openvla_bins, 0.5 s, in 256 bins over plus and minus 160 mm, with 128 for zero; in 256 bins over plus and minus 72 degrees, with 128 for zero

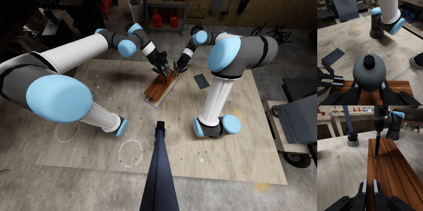R 143 -261 853, -49 85 19, -83 -52 20, 10. L 44 -227 699, 62 62 48, -55 78 -30, 31. Camera 839, 0 -37 -93

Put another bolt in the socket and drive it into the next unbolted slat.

128 128 128 128 128 128 30 128 131 134 128 128 128 31
